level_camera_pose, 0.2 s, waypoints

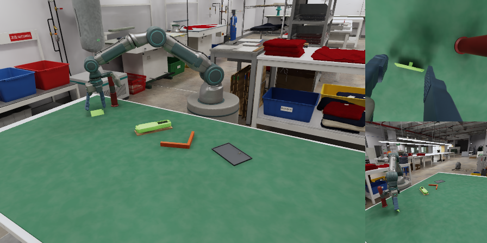R -480 540 1386, 6 99 9, 88 -10 46, 79. Base. Camera 588, -1 43 90, 100 2 0
R380635597506599509588490546079 B500500500

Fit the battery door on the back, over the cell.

R380636596
